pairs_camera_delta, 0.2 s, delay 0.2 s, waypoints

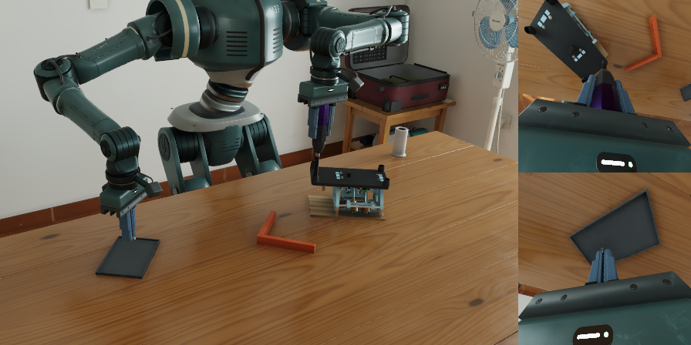R -278 131 1266, -2 90 44, -36 40 -84, 2. L 142 -97 1392, -5 91 40, -82 19 -54, 32. Base. Camera 688, 4 -91 -40

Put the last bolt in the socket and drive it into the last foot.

R: position x=+82 y=-28 z=+20 rotation rx=+9.3 ry=-8.4 rz=-12.8 grip=-2 | L: position x=+1 y=+4 z=+2 rotation rx=+0.3 ry=-0.2 rz=-0.3 grip=-32 | base forward=+0 left=+0 turn_left=+0.0
